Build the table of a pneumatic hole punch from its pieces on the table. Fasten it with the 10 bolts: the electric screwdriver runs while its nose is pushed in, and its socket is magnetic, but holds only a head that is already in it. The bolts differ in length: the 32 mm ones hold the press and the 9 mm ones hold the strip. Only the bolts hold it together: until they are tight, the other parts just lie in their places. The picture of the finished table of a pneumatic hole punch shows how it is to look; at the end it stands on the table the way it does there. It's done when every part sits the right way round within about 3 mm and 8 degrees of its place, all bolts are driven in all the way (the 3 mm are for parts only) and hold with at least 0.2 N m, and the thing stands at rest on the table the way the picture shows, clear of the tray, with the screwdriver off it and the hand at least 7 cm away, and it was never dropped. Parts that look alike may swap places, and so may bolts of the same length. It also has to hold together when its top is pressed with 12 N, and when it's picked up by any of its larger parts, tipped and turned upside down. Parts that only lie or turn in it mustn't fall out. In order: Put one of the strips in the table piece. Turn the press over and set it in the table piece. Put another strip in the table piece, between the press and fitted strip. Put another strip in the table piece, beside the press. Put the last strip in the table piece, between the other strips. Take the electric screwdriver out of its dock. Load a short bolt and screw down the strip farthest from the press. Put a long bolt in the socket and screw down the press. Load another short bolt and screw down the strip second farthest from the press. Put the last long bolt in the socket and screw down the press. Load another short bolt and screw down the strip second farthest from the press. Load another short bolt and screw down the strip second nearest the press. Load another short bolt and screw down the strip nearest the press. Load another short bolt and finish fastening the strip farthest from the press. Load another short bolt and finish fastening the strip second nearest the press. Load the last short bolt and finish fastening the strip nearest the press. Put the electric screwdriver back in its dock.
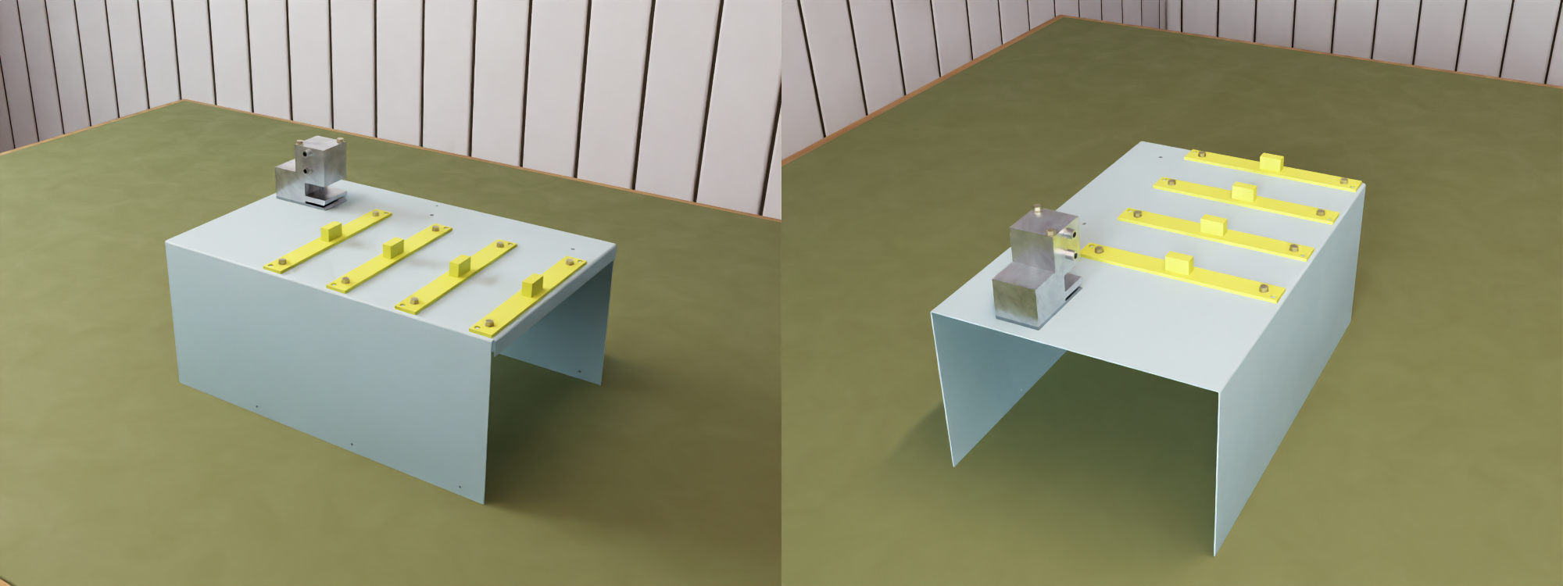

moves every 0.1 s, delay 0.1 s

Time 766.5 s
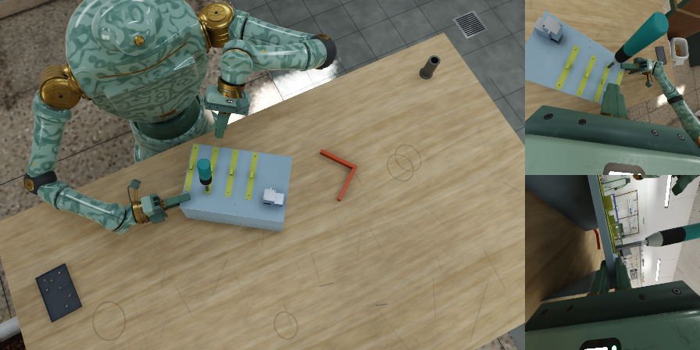C572 R444809337596500529500400500012e327816353 L469766368474577442405467500000e539759429

R505499492 B490500500
R504499494 B492500500
R503500496 B494500500
R502500498
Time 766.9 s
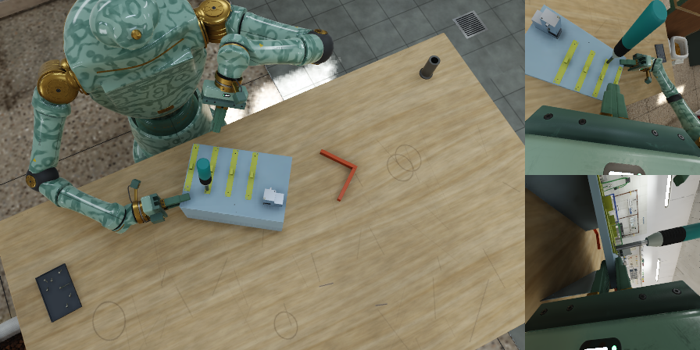C572 R444809337596500529500400500012e328817356 L467766372474577442405467500000e537759433

hold
hold
hold
hold
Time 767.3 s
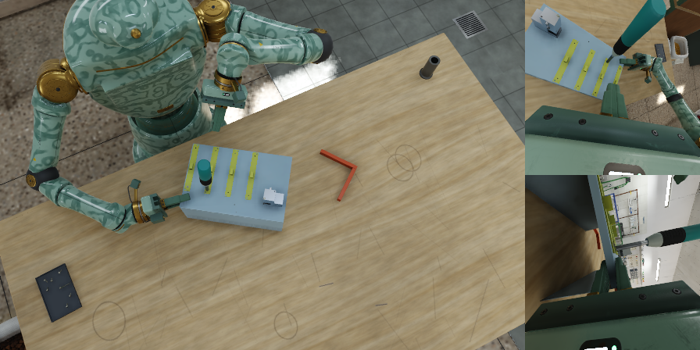C572 R444809337596500529500400500012e328817356 L467766372474577442405467500000e537759434

hold
hold
hold
hold
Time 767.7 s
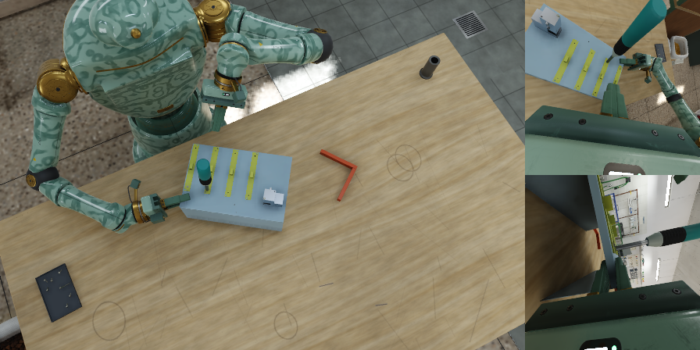C572 R444809337596500529500400500012e328816356 L467766372474577442405467500000e537759434

hold
hold
R500497501
hold
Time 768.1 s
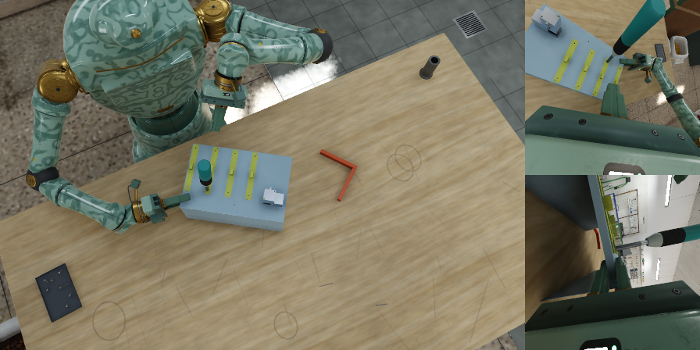C572 R444809337596500529500400500012e328816356 L467766372474577442405467500000e537759434

hold
R500497500
hold
hold
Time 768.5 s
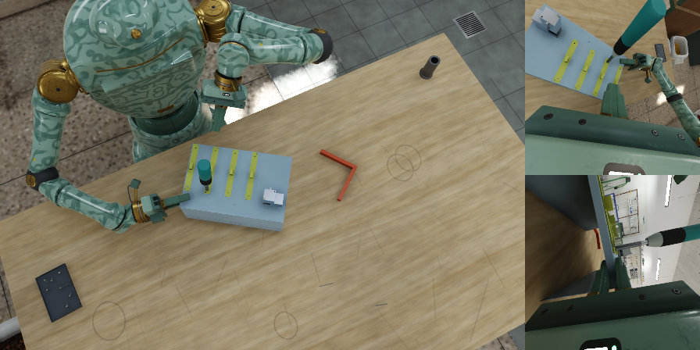C572 R444809337596500528500400500012e328816356 L467766372474577442405467500000e537759434

hold
hold
hold
hold
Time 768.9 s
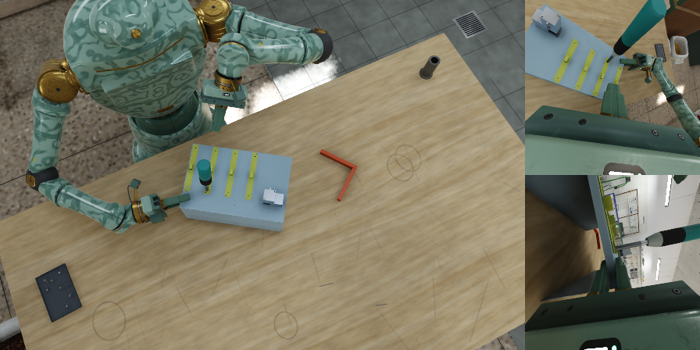C572 R444809337596500528500400500012e328816356 L467766372474577442405467500000e537759434

hold
hold
hold
hold
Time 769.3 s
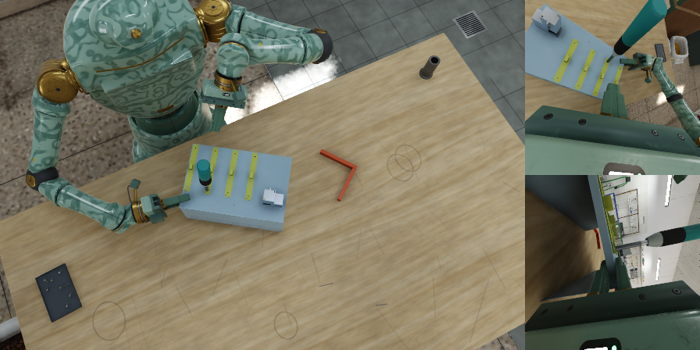C572 R444809337596500528500400500012e328816356 L467766372474577442405467500000e537759434

hold
hold
hold
hold
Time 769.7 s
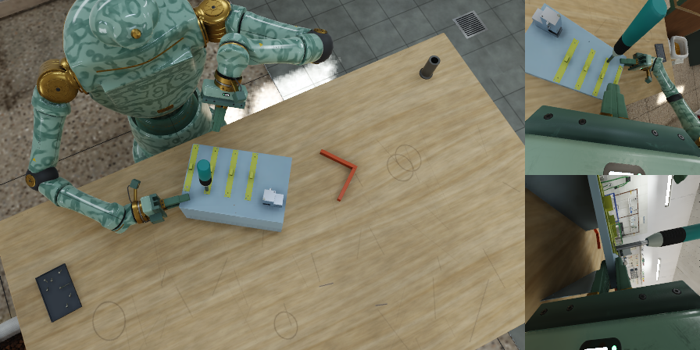C572 R444809337596500528500400500012e328816356 L467766372474577442405467500000e537759434

hold
hold
hold
hold
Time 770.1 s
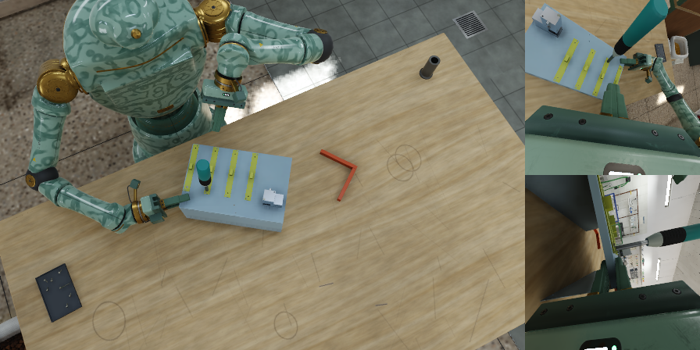C572 R444809337596500528500400500012e328816356 L467766372474577442405467500000e537759434

hold
hold
hold
hold
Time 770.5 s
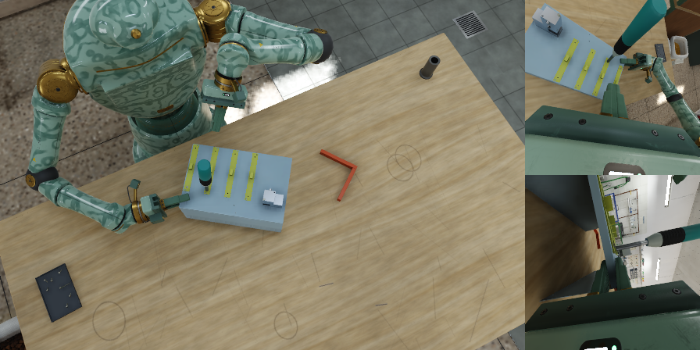C572 R444809337596500528500400500012e328816356 L467766372474577442405467500000e537759434

hold
hold
hold
hold
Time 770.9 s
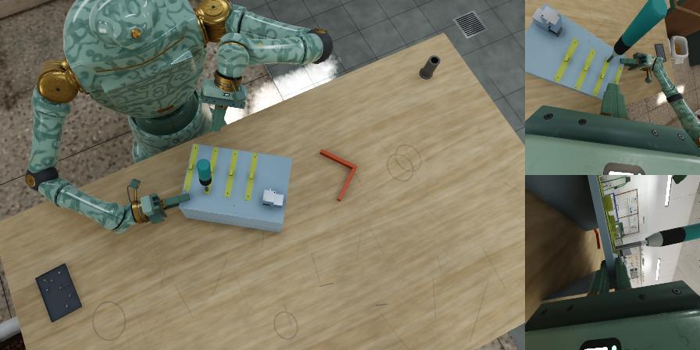C572 R444809337596500528500400500012e328816356 L467766372474577442405467500000e537759434

hold
hold
hold
hold
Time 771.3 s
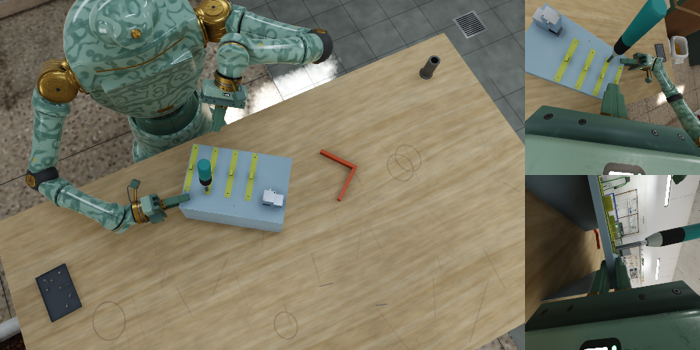C572 R444809337596500528500400500012e328816356 L467766372474577442405467500000e537759434

hold
hold
hold
hold
